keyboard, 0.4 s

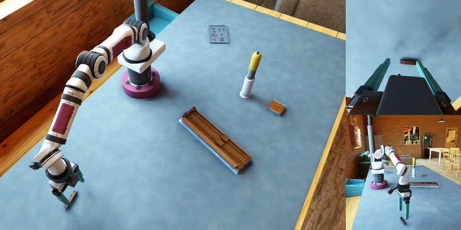R -327 905 372, -1 100 2, -35 1 -93, 75. Camera 946, 0 80 61, 100 0 0

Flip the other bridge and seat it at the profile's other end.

> a8 f3 s6 k1
